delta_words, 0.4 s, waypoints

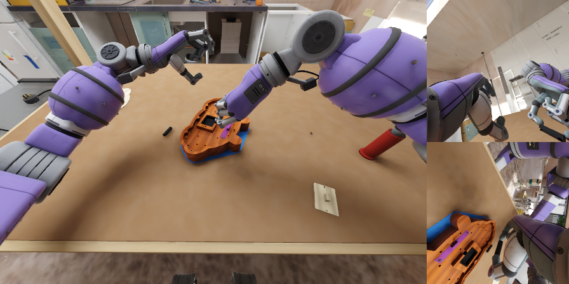R 26 245 321, -50 62 60, -53 33 -78, 22, tips 16 21 107, 17 72 108, 7 44 67, -10 42 59. L -13 164 399, 85 52 2, -50 82 -27, 32, tips 16 -15 108, 16 -79 108, 6 -44 74, -10 -40 66. Base. Head 0 50. Camera 1146, 0 77 64, 100 0 0

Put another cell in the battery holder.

R left 1 down 16 near 2 tipnear 10 cw 13 tipright 4 close 15t500503499i501496499m500500500r500499500 L left 68 up 13 near 30 tipnear 5 ccw 7 tipleft 14t499499499i500501500m500500500r500500500 B500500500
